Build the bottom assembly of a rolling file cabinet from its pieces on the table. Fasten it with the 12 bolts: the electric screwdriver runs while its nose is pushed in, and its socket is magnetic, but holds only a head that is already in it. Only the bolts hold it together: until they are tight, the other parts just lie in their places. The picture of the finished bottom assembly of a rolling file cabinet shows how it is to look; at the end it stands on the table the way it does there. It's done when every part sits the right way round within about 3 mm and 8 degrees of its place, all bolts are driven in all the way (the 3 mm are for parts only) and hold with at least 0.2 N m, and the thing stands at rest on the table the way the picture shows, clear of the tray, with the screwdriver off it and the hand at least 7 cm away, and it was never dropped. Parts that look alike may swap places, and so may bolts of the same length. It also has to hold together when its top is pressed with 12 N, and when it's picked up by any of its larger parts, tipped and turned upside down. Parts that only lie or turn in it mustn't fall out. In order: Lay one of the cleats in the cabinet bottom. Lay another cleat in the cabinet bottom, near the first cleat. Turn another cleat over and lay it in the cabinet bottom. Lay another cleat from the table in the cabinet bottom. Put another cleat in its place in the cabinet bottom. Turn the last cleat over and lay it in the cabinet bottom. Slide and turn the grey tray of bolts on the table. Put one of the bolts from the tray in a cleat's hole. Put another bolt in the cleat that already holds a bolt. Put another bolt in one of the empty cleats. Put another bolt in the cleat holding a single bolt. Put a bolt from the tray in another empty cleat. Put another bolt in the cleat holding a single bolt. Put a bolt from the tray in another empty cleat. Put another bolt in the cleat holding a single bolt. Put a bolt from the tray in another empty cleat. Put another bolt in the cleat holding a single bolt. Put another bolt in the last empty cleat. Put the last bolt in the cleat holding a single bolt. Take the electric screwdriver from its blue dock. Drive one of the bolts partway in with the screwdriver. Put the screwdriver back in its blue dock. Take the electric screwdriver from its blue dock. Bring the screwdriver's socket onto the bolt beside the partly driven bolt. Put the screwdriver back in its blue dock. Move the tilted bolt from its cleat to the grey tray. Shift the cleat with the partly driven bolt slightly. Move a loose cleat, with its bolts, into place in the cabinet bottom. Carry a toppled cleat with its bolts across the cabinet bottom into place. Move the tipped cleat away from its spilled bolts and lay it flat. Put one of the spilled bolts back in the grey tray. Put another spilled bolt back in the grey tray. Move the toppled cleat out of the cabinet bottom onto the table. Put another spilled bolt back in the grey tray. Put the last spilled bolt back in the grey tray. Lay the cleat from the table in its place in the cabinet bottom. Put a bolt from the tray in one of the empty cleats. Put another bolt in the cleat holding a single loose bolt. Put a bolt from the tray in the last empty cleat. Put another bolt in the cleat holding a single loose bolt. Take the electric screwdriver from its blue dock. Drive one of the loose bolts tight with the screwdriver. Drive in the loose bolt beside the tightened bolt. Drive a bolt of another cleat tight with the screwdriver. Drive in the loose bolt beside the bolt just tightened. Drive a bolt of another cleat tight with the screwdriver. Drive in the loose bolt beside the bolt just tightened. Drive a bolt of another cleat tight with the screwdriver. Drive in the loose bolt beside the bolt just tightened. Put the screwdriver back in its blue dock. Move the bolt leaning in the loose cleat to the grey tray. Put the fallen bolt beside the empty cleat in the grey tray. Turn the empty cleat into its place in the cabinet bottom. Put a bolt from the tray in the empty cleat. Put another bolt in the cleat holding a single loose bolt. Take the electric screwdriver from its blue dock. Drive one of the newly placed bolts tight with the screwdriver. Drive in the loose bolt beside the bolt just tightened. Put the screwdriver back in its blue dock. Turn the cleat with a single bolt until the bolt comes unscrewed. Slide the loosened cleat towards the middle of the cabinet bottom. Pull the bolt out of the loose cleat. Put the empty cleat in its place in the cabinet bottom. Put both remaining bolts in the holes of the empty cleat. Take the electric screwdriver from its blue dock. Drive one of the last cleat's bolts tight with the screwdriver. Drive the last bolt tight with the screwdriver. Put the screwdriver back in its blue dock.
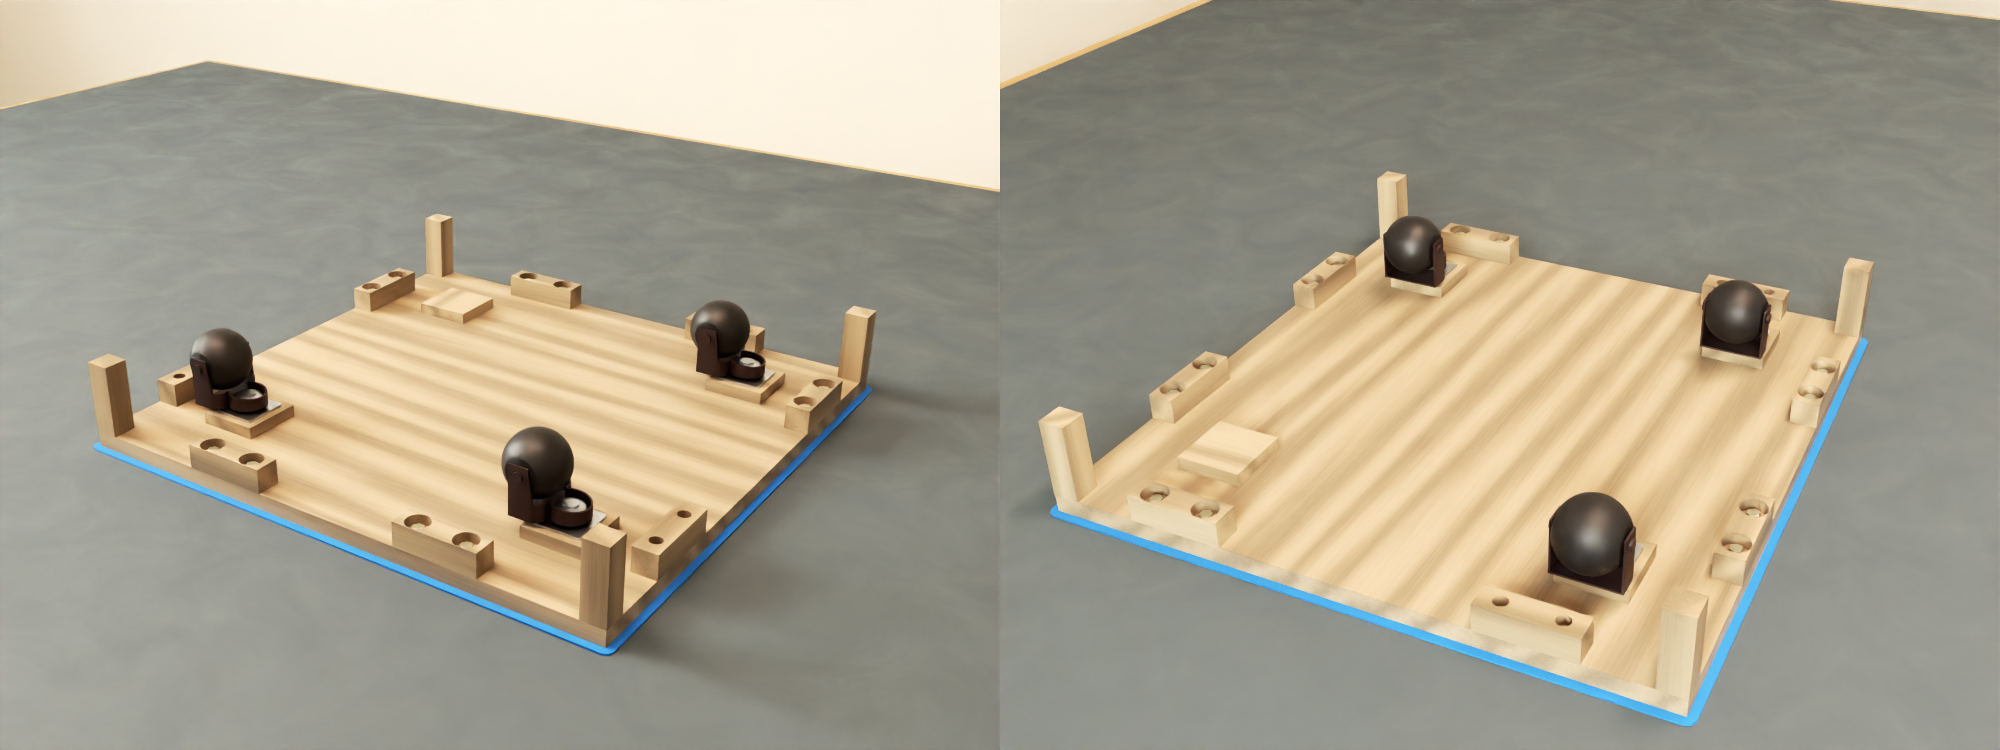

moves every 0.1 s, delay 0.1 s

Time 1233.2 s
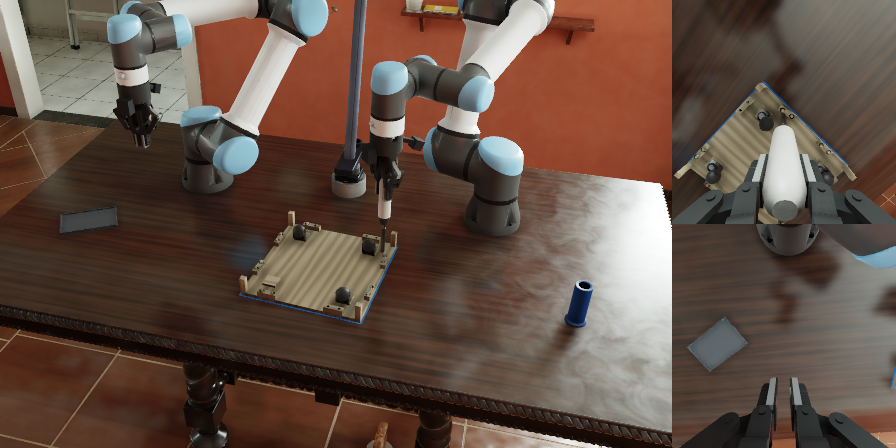C534 R381702640500600500594500466011 L530713598500600500542500409029

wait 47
L502501502
L503503503
L503504502
L503504502
L502503501
